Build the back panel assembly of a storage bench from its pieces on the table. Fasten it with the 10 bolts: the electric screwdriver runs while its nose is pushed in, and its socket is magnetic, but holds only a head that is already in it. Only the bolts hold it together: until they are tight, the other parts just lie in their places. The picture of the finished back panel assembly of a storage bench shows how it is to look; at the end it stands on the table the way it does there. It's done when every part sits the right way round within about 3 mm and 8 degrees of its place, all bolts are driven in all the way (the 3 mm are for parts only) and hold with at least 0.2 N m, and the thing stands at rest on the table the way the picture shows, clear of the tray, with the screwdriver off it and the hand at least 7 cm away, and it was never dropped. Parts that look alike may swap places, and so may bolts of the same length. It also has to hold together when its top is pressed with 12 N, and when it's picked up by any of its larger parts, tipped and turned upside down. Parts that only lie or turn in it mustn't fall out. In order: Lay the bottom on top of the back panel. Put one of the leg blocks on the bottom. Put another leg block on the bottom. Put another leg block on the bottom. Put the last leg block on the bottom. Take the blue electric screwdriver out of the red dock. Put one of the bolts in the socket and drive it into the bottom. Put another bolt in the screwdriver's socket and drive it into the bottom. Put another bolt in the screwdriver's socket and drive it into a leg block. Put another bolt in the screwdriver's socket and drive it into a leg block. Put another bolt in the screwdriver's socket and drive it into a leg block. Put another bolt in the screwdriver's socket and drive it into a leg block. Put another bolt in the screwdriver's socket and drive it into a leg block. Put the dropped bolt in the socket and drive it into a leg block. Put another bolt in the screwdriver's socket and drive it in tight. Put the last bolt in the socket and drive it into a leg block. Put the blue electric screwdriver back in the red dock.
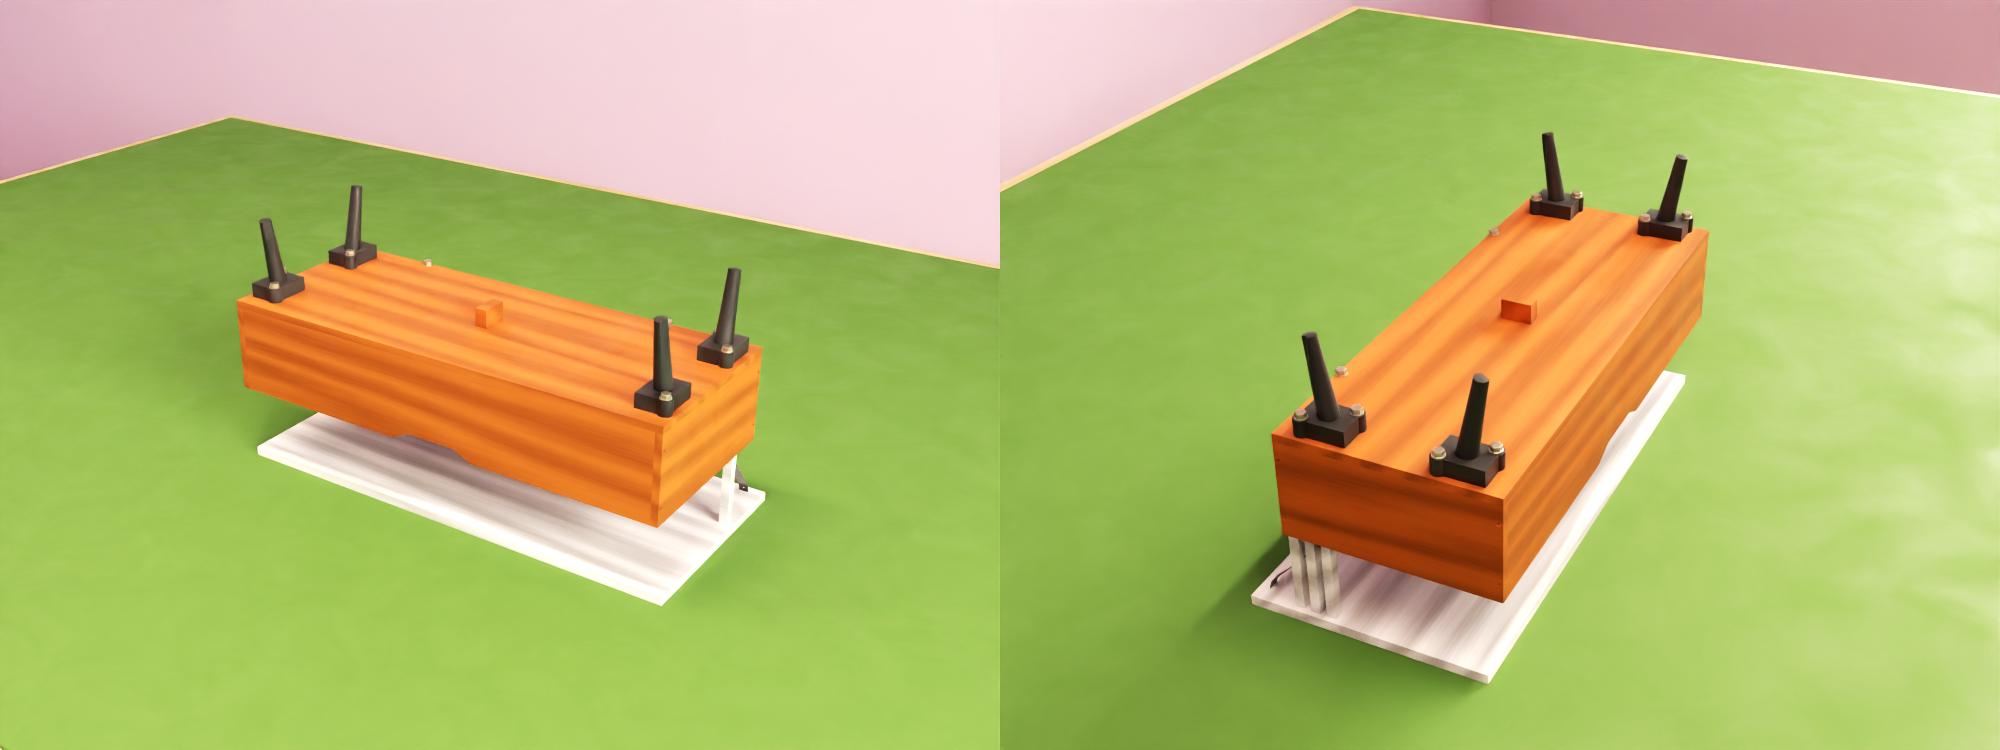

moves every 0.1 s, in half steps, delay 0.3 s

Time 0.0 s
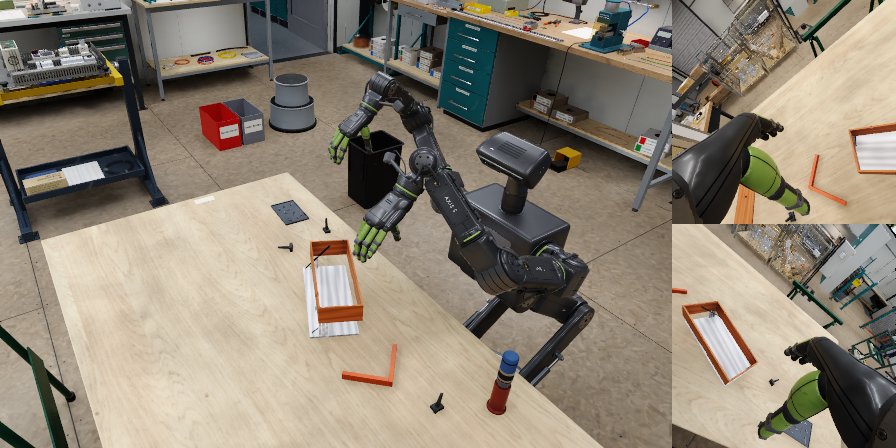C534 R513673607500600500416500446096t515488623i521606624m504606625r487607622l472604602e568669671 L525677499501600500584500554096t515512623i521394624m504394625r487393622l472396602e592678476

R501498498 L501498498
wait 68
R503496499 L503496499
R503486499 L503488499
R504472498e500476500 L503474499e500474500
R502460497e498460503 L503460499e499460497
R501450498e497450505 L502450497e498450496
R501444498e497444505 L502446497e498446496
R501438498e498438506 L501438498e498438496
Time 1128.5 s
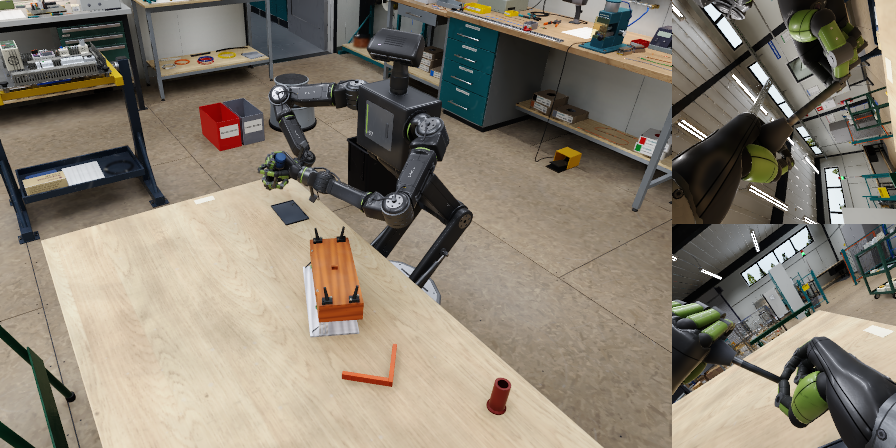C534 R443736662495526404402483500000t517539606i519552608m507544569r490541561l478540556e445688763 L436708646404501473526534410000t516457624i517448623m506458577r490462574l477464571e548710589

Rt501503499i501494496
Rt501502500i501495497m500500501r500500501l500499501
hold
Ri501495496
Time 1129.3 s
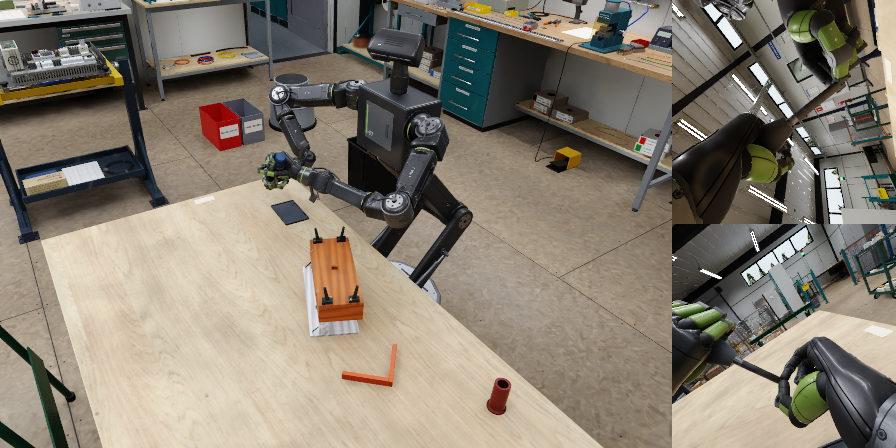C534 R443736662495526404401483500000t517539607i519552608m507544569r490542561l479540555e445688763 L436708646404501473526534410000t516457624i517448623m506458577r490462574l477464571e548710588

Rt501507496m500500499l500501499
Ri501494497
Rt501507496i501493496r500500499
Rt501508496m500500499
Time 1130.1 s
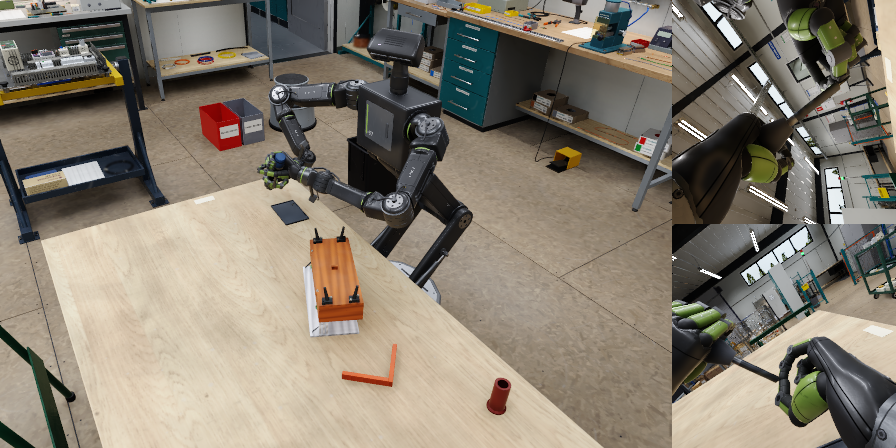C534 R443736662495526404402483501000t516541605i523549606m507544567r490541560l478541554e445688763 L436709646404501473526534409000t516457624i517448623m506458577r490462574l477464571e548710588

Ri501490494m500501499l501501499
Rt504511493i502490493r500500499 Lt502486495
Rt504512493m500501499l500501499
Ri502489493m500500499
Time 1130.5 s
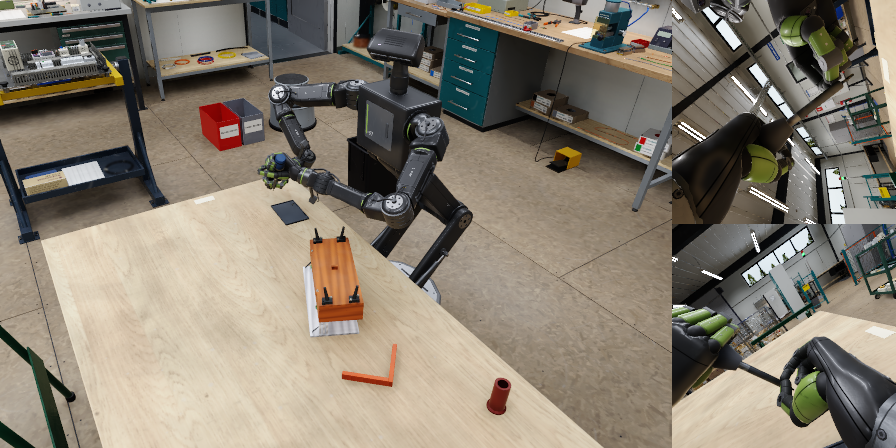C534 R443735661495526403402482500000t515541606i520550607m507544566r490542558l478541553e445688763 L436709646404500473526533409000t516457624i517448623m506458577r490462574l477464571e548711589

Rt504513492i502488492m500500499r500501499l500500499
Rm500500498r500501499 Lt502486495
Ri502489492
hold
Ri502489492
hold
hold
L504494502
Rr500500499
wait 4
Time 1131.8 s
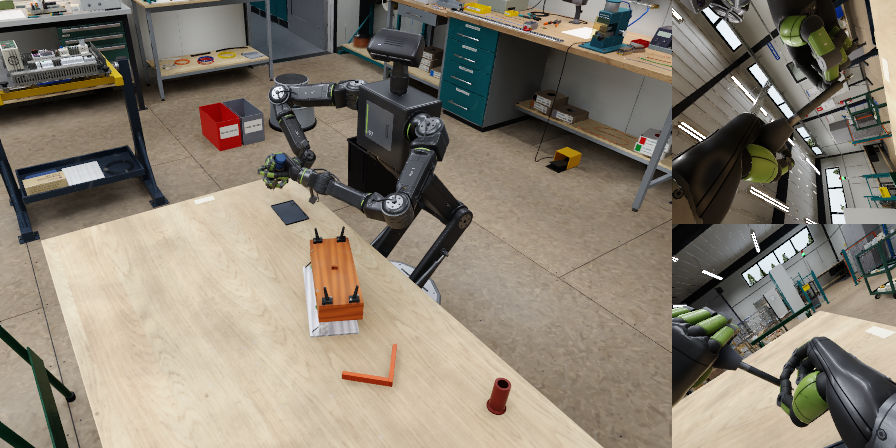C534 R444735661495526403402482500000t515541606i520550607m507545563r490543556l478541551e445688763 L436709646404500473526533409000t516458624i517448623m506458577r490462574l477464571e548711589

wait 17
Lt503486495
hold
hold
hold
hold
hold
hold
hold
hold
hold
hold
hold
R502502499
R500506500
R499508503
R499510503 Lt502485495
R500512504 Lt502485494
R502508503t503509495i501493495m500499503r500499502l500500501 Lt502487495
R502504503t503500499i500502499m499499506r500499504l501497503 L503492501
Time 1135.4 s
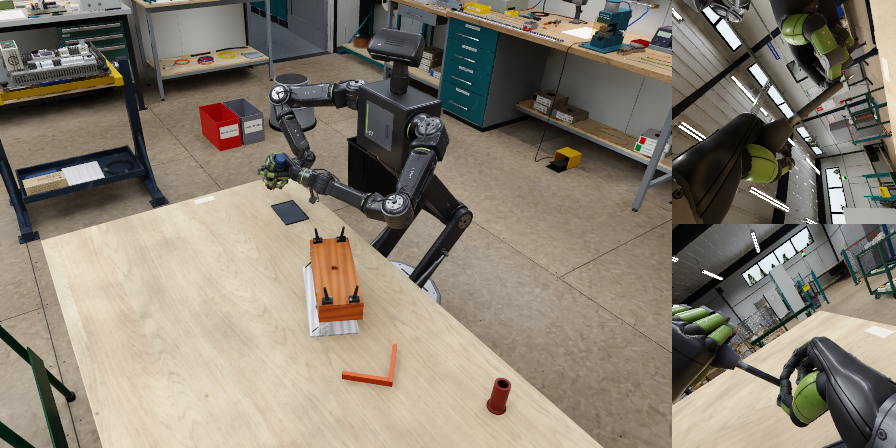C534 R443735662495526403402482500000t515541606i520550607m507545563r490543556l478541551e445688763 L436709646404500473526533409000t516458624i517448623m506458577r490462574l477464571e548711589

R503496517502502499500t502494501i499509501m499498508r500497507l501497506 L505480492t502485495
R505490532504506500500t502493501m500499508r500498507l500498507 L504466476t502485494
R506484534512520500500m500500506l500500505 L499456452502502499500
R506482525520534497500i499502500r500500503e490482471 L494450433502506499500i502511496
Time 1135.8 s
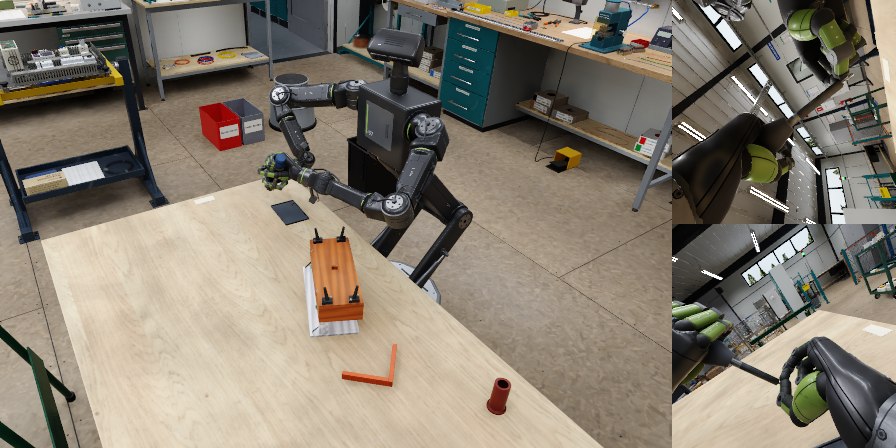C534 R443737663495526403402482500000t516542605i520550607m507544566r490542558l478541552e445689764 L436709646404500473526533409000t516458624i517448623m506458577r490462574l477464571e548711589

R504486514521534496500e482470443 L500460434502510499500
R502490508518528496500e483468438 L509472445502510499500
R502490508516526495500e488474442 L512478451499508498500e530562522
R502488511516530495500e492478441 L514476447499510498500i501512495e525580541
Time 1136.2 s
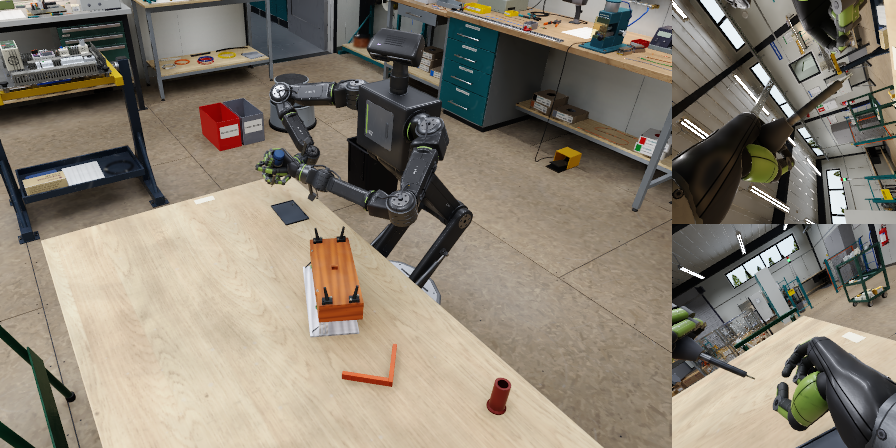C534 R443735670482534408402483513001t518535606i519559608m506543574r490540565l479539559e445687765 L436700637403500475524534409000t516457624i517447623m506458577r490462574l477464571e552707585

R500486512518538491500e495480430 L526478419500514496500t502486495e529580543
R502488511523546488500e497484422 L540480412502520499500
R503484510524548485500e501472417 L550466416501522502500
R501486509520548483500e506460417 L557472421497522499500e525490480
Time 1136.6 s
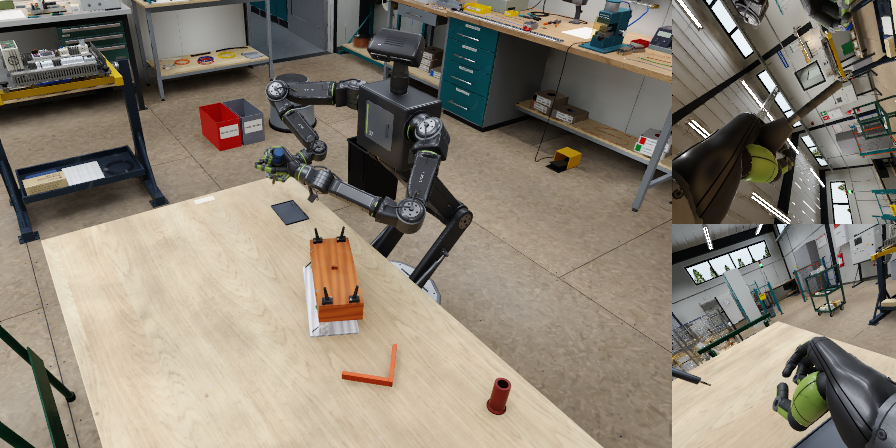C534 R442733673462548421408485535001t518535606i518559608m506543574r490540566l479539559e442680749 L438695624401502484516534407000t516457624i517447623m506458577r490462574l477464571e560722591

R499486510519550481500e512452423 L563474427493520497500
R500484512518552480500e516446434 L568472435487514494500
R496480509514552480500e520440444 L573470444480508494500
R497486511513552478500e521444454 L575484454476504491500
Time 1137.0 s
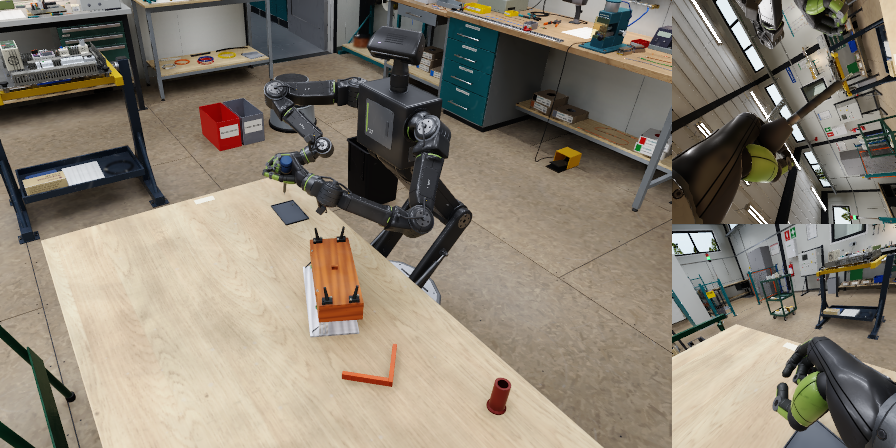C534 R441732675447563443421487560001t518535606i518559608m506543574r490540566l479539559e442674735 L448690608400501499501533406000t516457624i517448623m506458577r490462574l477464571e565722590

R495482510510552478500e524440462 L579480464473498493500
R493488511507550477500e523444469 L580492474468494494500
R493486511504550476500e522448475 L582502485467494496500
R493484511503552477500e524452478 L582510492468492498500
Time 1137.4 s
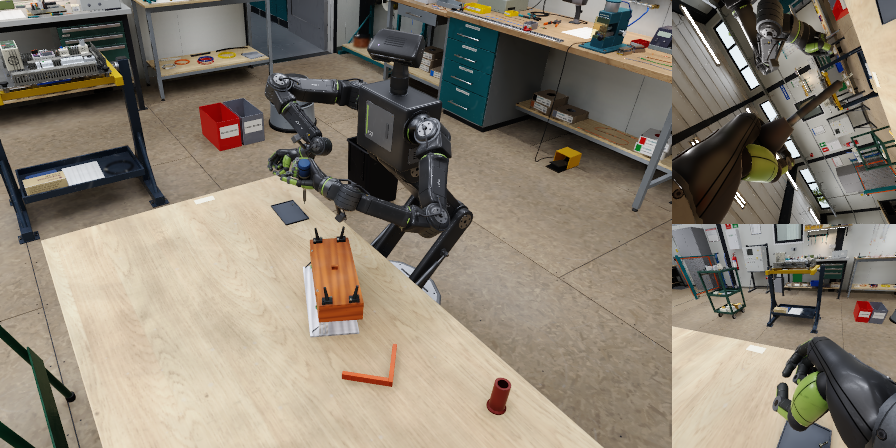C534 R441729679441576473447489584001t518535606i518559608m506543574r490540566l479539559e446662723 L464687595400506506496520402000t516457624i517448623m506458577r490462574l477464571e576715583

R493486511500550477500e514474489 L577522503474492499500
R493486511498550478500 L568528512479494501500
R489488513496552479500 L550530521486496499500
R489492516495552480500 L530534522493498500500
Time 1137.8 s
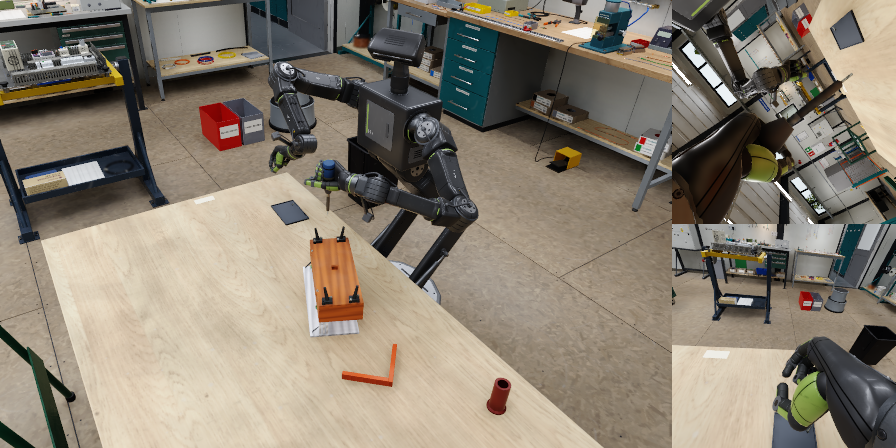C534 R439726682452588501486492599001t518535606i518559608m506543574r490540566l479539559e452650717 L484689590400509497502494400000t516457624i517448623m506458577r490462574l477464571e602705582

R490490515494550483500e490512515 L512534509
R490488515492550484500 L503532498
R490488515489552486500 L500530496
R492488517488552488500 L499522498
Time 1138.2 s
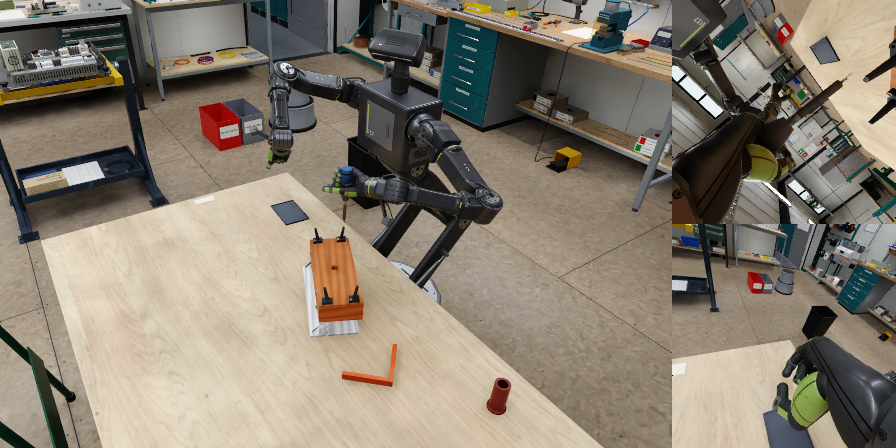C534 R438724684467594512520494598001t518535606i518559608m506543574r490540566l479539559e450652720 L493695593400508494505485401000t516457624i517448623m506458577r490462574l477464571e612702585

R493488519488552488500e491506531 L499510503
R493488519488552491500 L502500503
R492488517489554493500
R493488516489554493500
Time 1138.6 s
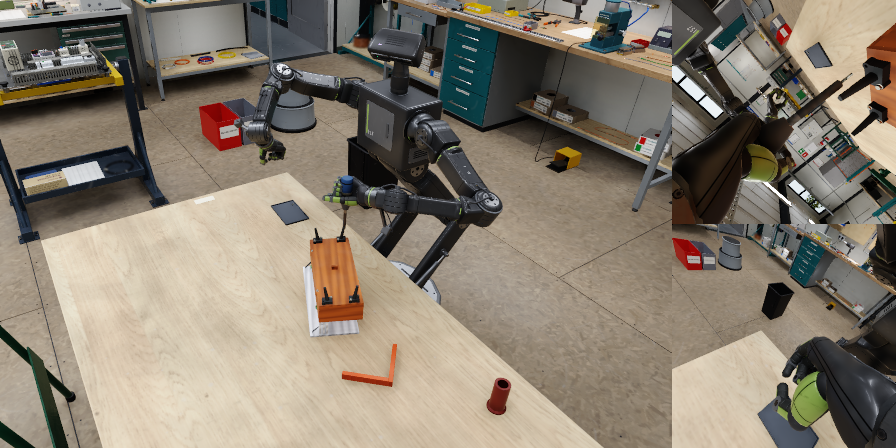C534 R437722687484598515556496583001t518535606i518559608m506543574r490540566l479539559e447655726 L493702592400507494505485401000t516457624i517448623m506458577r490462574l477464571e613706587

R493490516488554496500
R493490519489554497500
R494488518489554497500
R494486518490554499500 L502496503499500498500
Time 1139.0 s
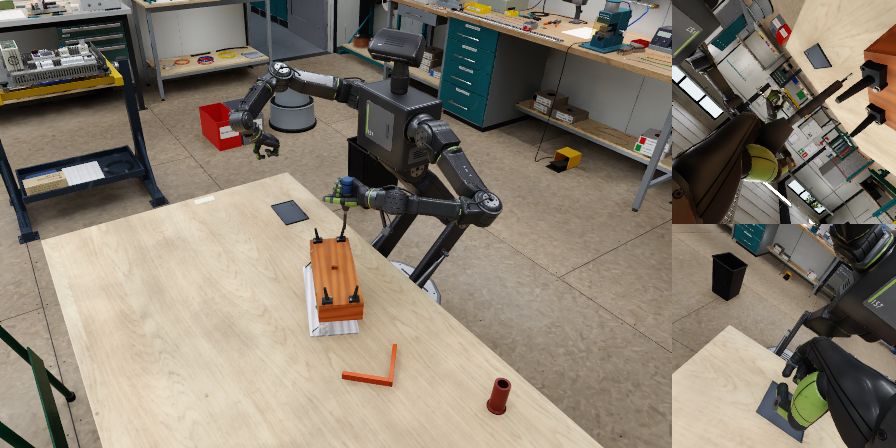C534 R435720690496599510584498554001t518535606i518559608m506543574r490540566l479539559e445657735 L493703592400507494505485401000t516457624i517448623m506458577r490462574l477464571e613706587

R496488516491554501500e503494559
R496490516494554501500
R496488516496556500500
R495488515497554499500e507514561
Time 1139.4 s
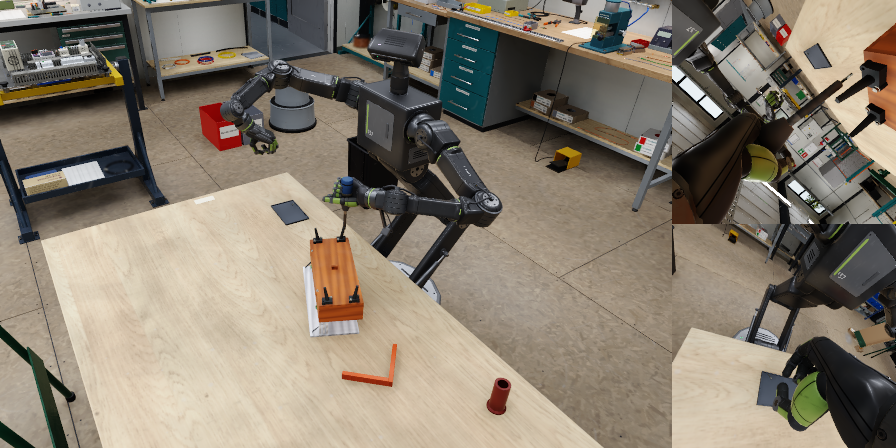C534 R434718693500600504599499514001t518535606i518559608m506543574r490540566l479539559e444658748 L493703592400508494505485401000t516457624i517448623m506458577r490462574l477464571e613706587

R495488515498554501500
R493488516500556500500
R493488516500556500500
R495488515498556501500
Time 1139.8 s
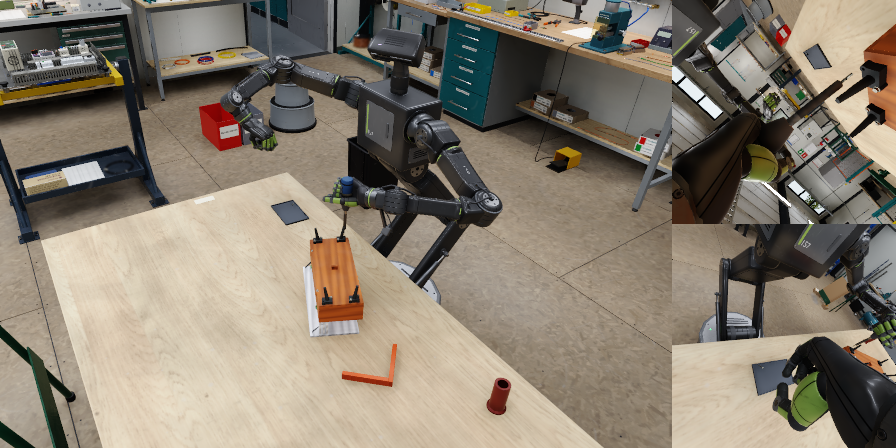C534 R433716696500600500596500472001t518535606i518559608m506543574r490540566l479539559e446658761 L493703592400508494505485401000t516457624i517448623m506458577r490462574l477464571e613706587

R497490514500554500500e523496554
R495488515500554500500
R494488513500556500500
R495490515500556500500
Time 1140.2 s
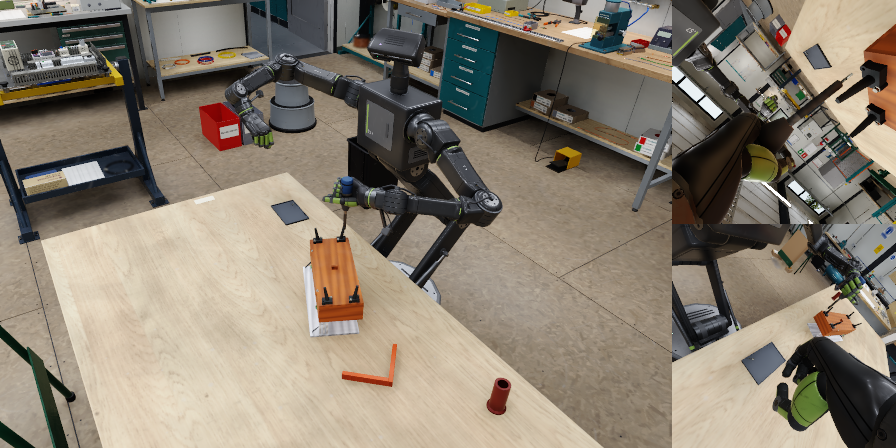C534 R431714699500600500576500435001t518535606i518559608m506543574r490540566l479539559e449660774 L493703592400508494505485401000t516457624i517448623m506458577r490462574l477464571e613706587

R495490515498554501500e528500546
R497490514498554501500
R497488514500556500500e524516539
R495488515500556500500 Lt502485494
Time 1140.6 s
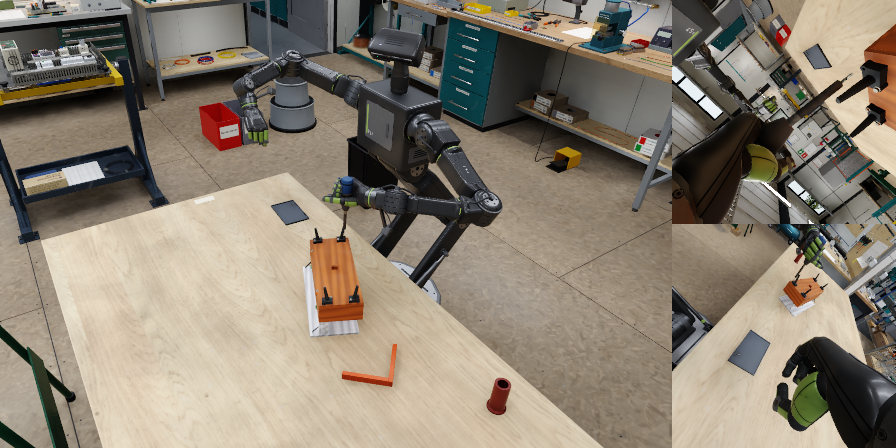C534 R429712701500600501542501409001t518535606i518559608m506543574r490540566l479539559e455660785 L493703592400508494505485401000t516457624i517448623m506458577r490462574l477464571e613706587

R494486513500556500500
R496486512500556500500
R497488511500554500500
R497488511500552500500
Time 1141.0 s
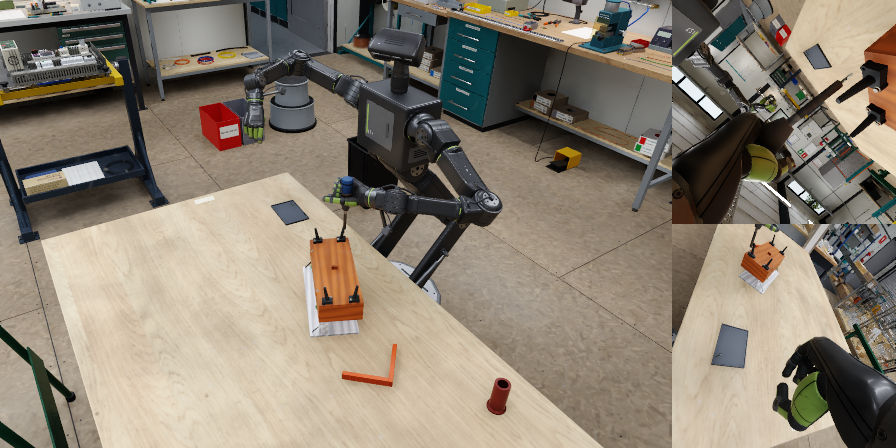C534 R428710704500600500500500400001t518535606i518559608m506543574r490540566l479539559e461662794 L493703592400508494505485401000t516457624i517448623m506458577r490462574l477464571e613706587

R497490511500548500500
R496492509500540500500
R498494508500530500500
R499494505500518500500
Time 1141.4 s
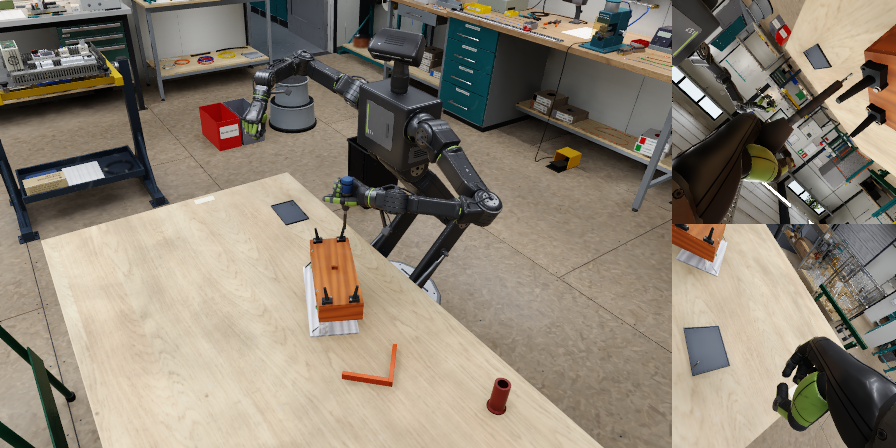C534 R427707707500600500456500410001t518535606i518559608m506543574r490540566l479539559e465664799 L493703592400508494505485401000t516457624i517447623m506458577r490462574l477464571e613706587

R501496502500508500500
hold
hold
hold
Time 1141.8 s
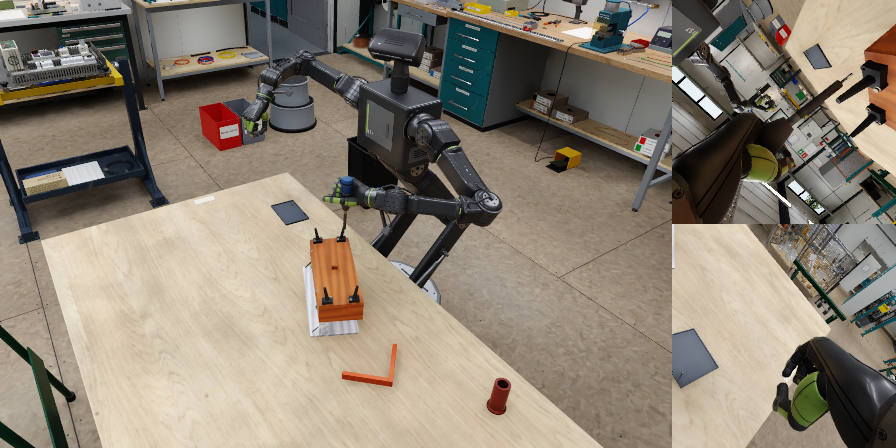C534 R426706708500600500439500421001t518535606i518559608m506543574r490540566l479539559e465664800 L493703592400508494505485401000t516457624i517447623m506458577r490462574l477464571e613706587

hold
hold
hold
hold
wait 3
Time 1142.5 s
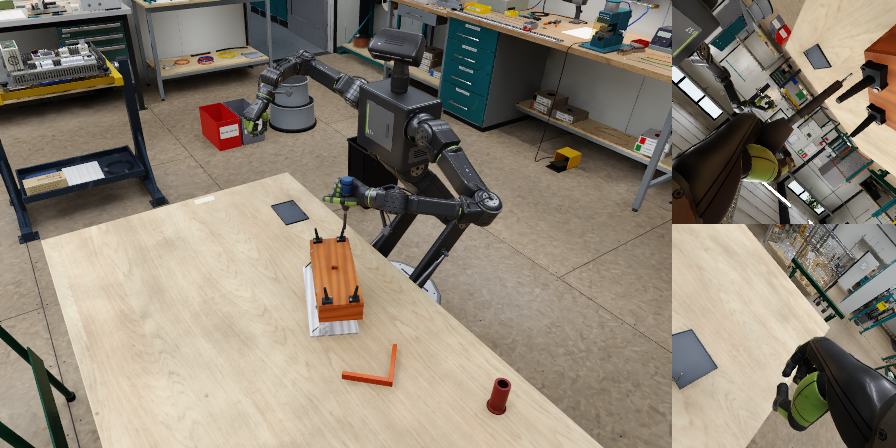C534 R426706708500600500439500421001t518535606i518559608m506543574r490540566l479539559e465663800 L493703592400508494505485401000t516457624i517447623m506458577r490462574l477464571e613706587

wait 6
Lt501486495
hold
hold
hold
Lt502485494
hold
hold
hold
Lt502486495
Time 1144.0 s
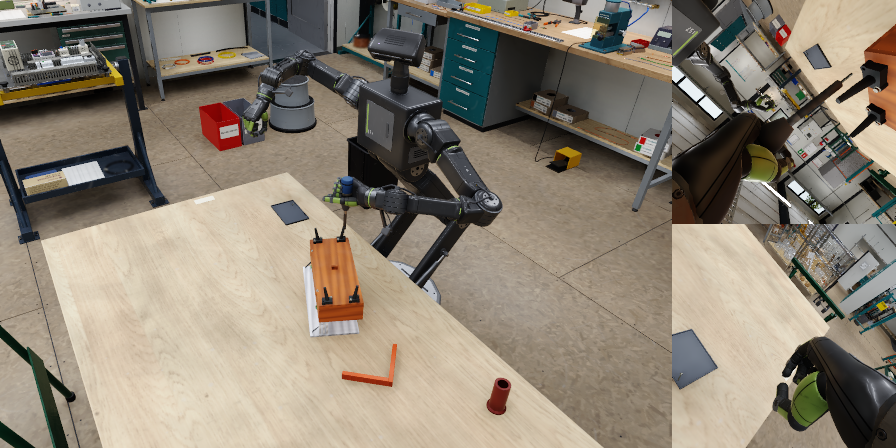C534 R426706708500600500439500421001t518535606i518559608m506543574r490540566l479539559e465663800 L493703592400508494505485401000t515457624i517447623m506458577r490462574l477464571e613706587

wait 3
L501500497
L502502492
L503504493
L502502499
L500502500
L500502500
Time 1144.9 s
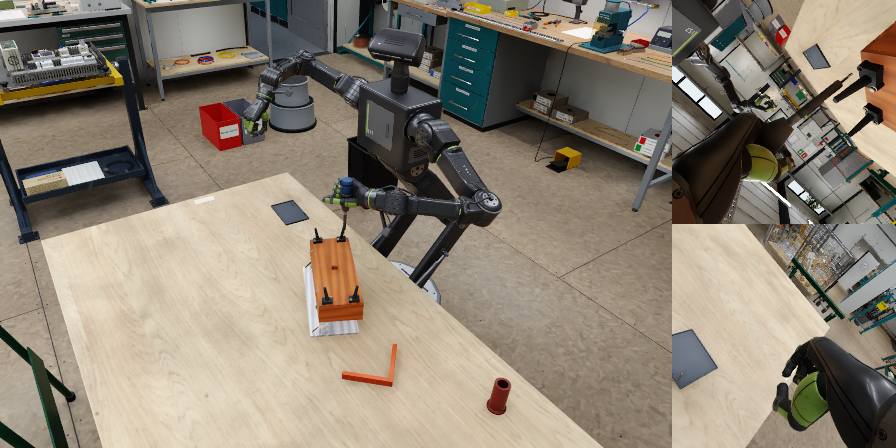C534 R426706708500600500439500421001t518535606i518559608m506543574r490540566l479539559e465663800 L493703591400508494505485401000t515457624i517447623m506458577r490462574l477464571e613706587

L501502502
L503502501
L503502501
hold
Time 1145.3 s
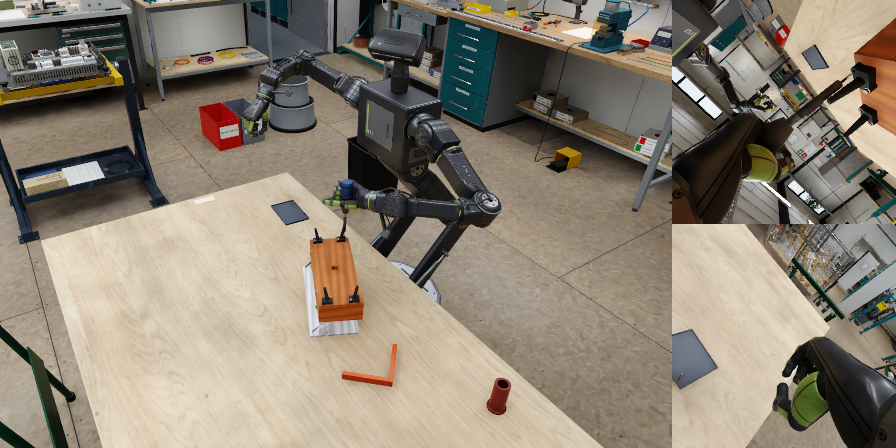C534 R426706708500600500439500421001t518535606i518559608m506543574r490540566l479539559e465663800 L493705591400508494505485401000t515457624i517447623m506458577r490462574l477464571e612707587

L500502500
hold
hold
hold
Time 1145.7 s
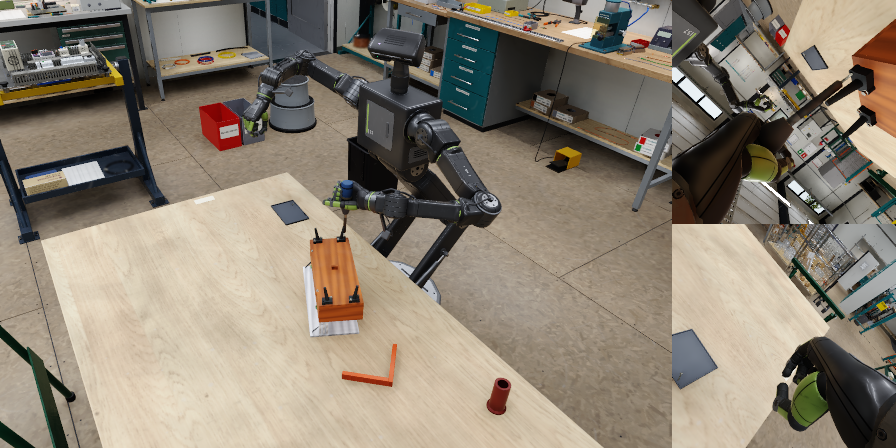C534 R426706708500600500439500421001t518535606i518559608m506543574r490540566l479539559e465663800 L493705591400508494505485401000t515457624i517447623m506458577r490462574l477464571e612707587

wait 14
Lt503485494
hold
hold
hold
hold
hold
hold
hold
hold
hold
L503498501
L503494501
L503492501
R501498502
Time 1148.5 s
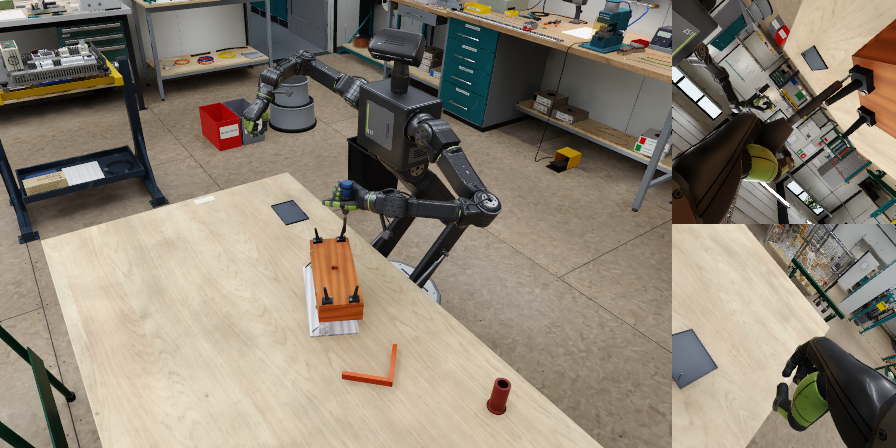C534 R426706708500600500439500421001t518535606i518559608m506543574r490540566l479539559e465663800 L493705591401508494505485401000t516457624i517447623m506458577r490462574l477464571e612707587

L504494502
hold
L501498502t502486495
L501500502
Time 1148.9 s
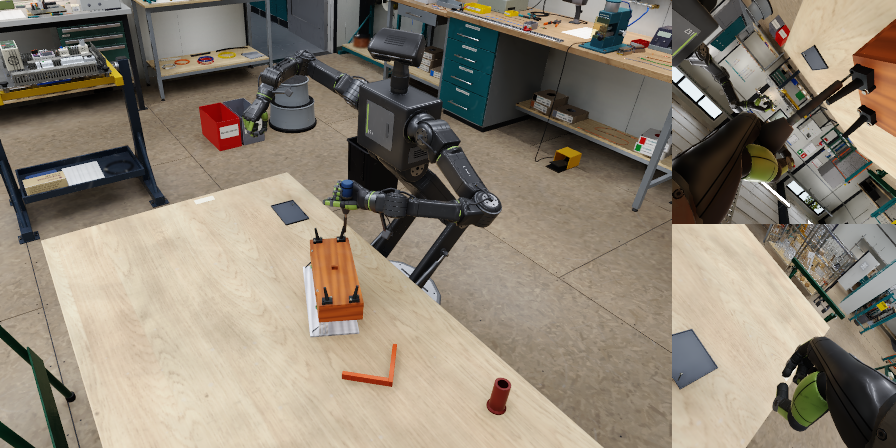C534 R426706708500600500439500421001t518535606i518559608m506543574r490540566l479539559e465664800 L494705590401508494505485401000t516457624i517447623m506458577r490462574l477464571e613707587

L503502501
L503502501
hold
hold
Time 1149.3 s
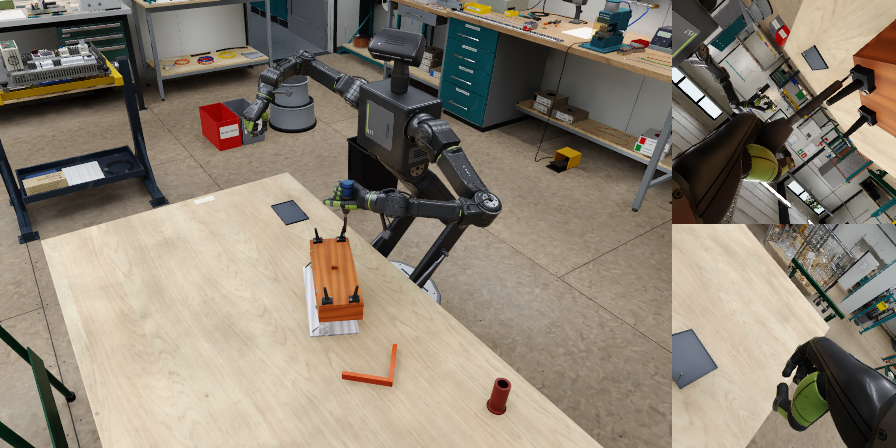C534 R426706708500600500439500421001t518535606i518559608m506543574r490540566l479539559e465664800 L494705591400508494505485401000t516457624i517447623m506458577r490462574l477464571e613707587

hold
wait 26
L501500502
L501504502
L503506501
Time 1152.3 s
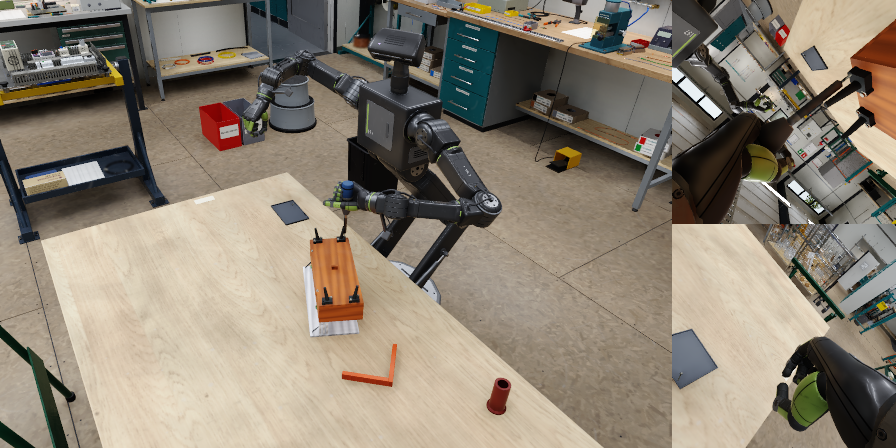C534 R426706708500600500439500421001t518535606i518559608m506543574r490540566l479539559e465664800 L494706591400508494505485401000t516457624i517447623m506458577r490462574l477464571e613707587

L503504501
L500504500
L500504500
L503502501
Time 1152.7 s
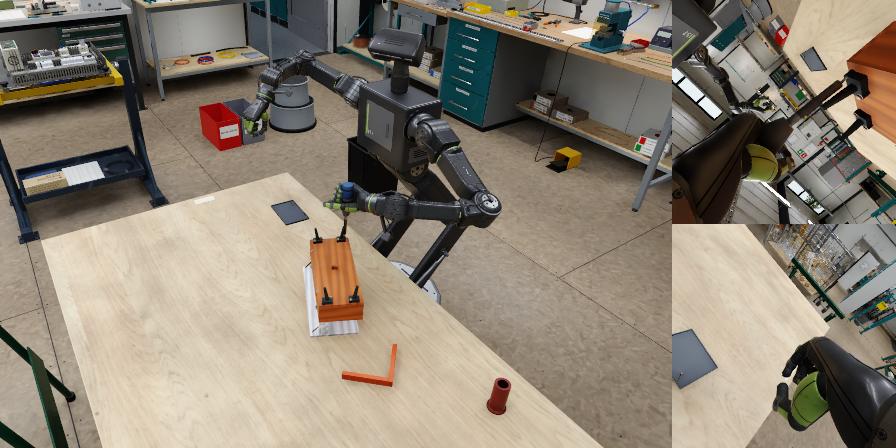C534 R426706708500600500439500421001t518535606i518559608m506543574r490540566l479539559e465664800 L494707590400508494505485401000t516457624i517447623m506458577r490462574l477464571e613708588

L503504501
L501506502
L503506501
L503506501
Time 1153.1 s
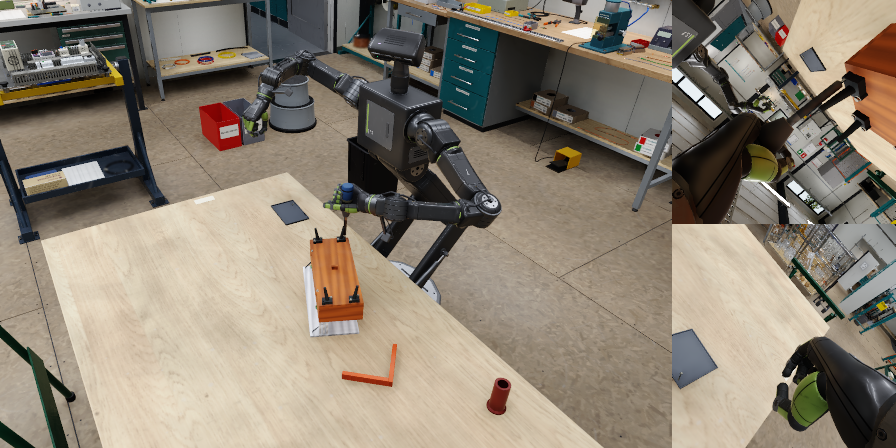C534 R426706708500600500439500421001t518535606i518559608m506543574r490540566l479539559e465664800 L494708590401508494505485401000t516457624i517447623m506458577r490462574l477464571e613708588

hold
L502506499
hold
Lt502485494
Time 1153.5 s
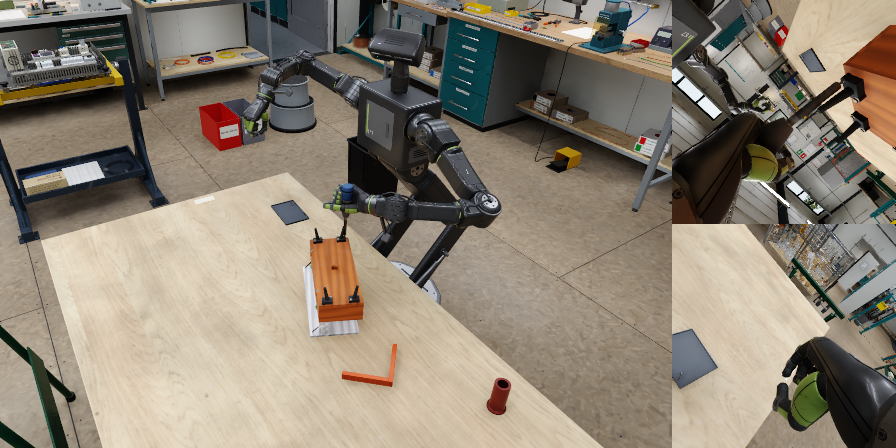C534 R426706708500600500439500421001t518535606i518559608m506543574r490540566l479539559e465664800 L494708591401508494505485401000t516457624i517447623m506458577r490462574l477464571e613708588

hold
hold
hold
L501506502
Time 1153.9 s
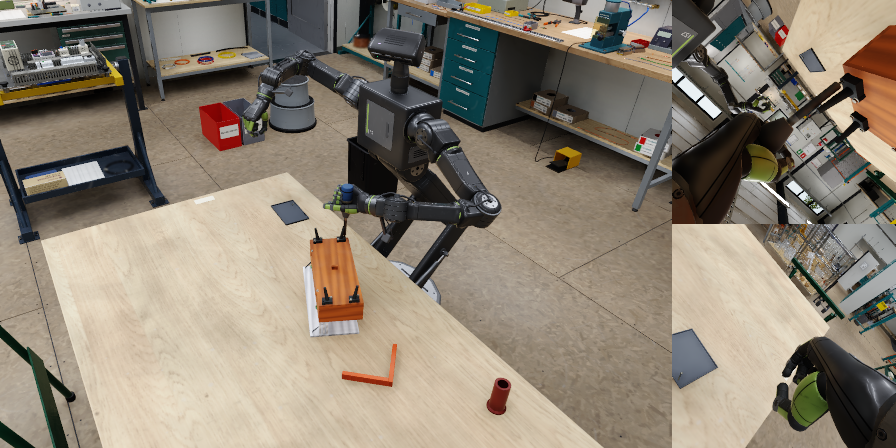C534 R426706708500600500439500421001t518535606i518559608m506543574r490540566l479539559e465664800 L494708590401508494505485401000t515457624i517447623m506458577r490462574l477464571e613709588

hold
hold
hold
hold
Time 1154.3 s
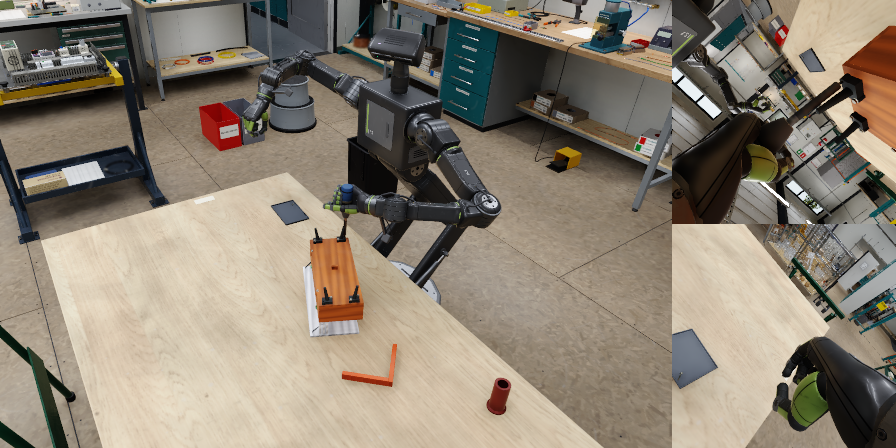C534 R426706708500600500439500421001t518535606i518559608m506543574r490540566l479539559e465664800 L494709590401508494505485401000t515457624i517447623m506458577r490462574l477464571e613709588

hold
hold
hold
L503506501
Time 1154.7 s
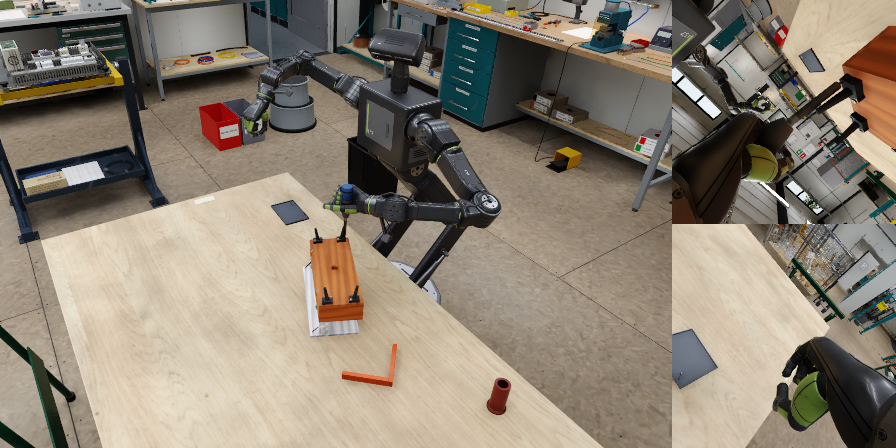C534 R426706708500600500439500421001t518535606i518559608m506543574r490540566l479539559e465664800 L494709590401508494505485401000t515457624i517447623m506458577r490462574l477464571e613709588

hold
hold
hold
hold
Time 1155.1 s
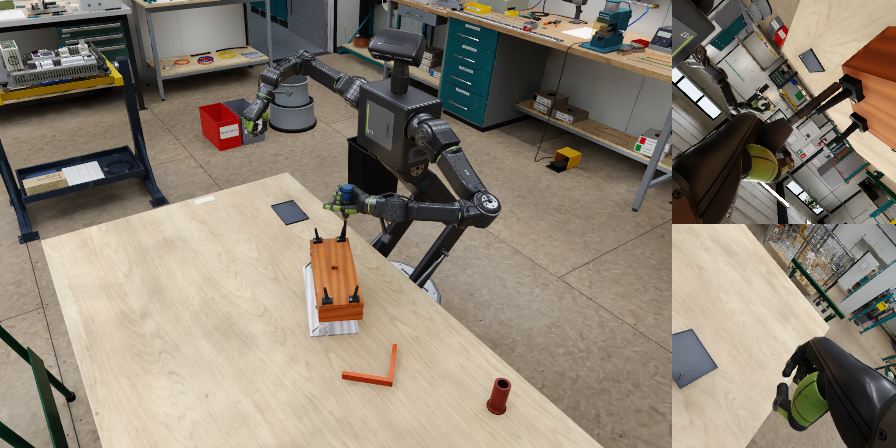C534 R426706708500600500439500421001t518535606i518559608m506543574r490540566l479539559e465664800 L494709590401508494505485401000t515457624i517447623m506458577r490462574l477464571e613709588

hold
hold
hold
L503506501
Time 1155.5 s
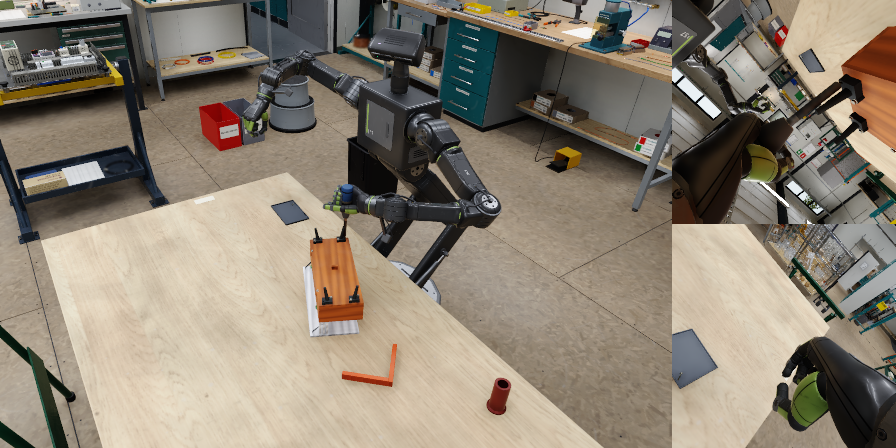C534 R426706708500600500439500421001t518535606i518559608m506543574r490540566l479539559e465664800 L494709590401508494505485401000t515457624i517447623m506458577r490462574l477464571e613709588

hold
hold
hold
hold
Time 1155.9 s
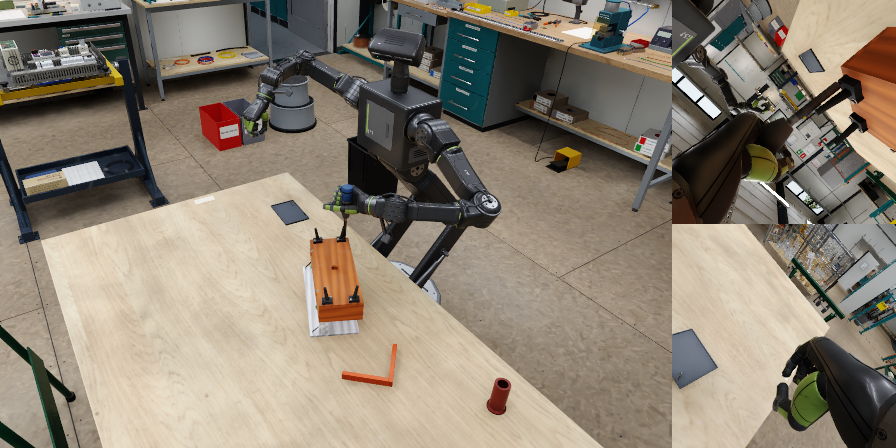C534 R426706708500600500439500421001t518535606i518559608m506543574r490540566l479539559e465664800 L494709590401508494505485401000t515457624i517447623m506458577r490462574l477464571e613709588

hold
hold
hold
L502506499
